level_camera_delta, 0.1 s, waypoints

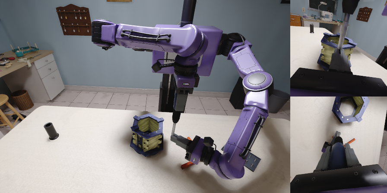R 124 296 397, 1 100 1, 7 -1 100, 35. L 128 474 392, -78 6 62, 63 0 78, 2. Base. Camera 620, 1 56 83, 100 -1 0

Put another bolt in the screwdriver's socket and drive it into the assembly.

R499502500499500500490 L499499500500500500514 B500500500
